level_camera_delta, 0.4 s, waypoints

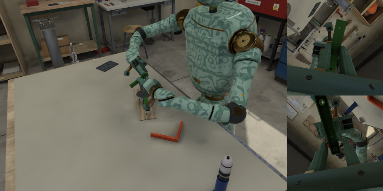R -24 561 983, 33 8 -94, 45 86 23, 32. L -45 577 955, -55 4 83, -44 -86 -25, 17. Base. Camera 779, -3 57 82, 100 5 0

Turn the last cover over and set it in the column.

R473518637530501505500 L499503508488503507483 B500500500
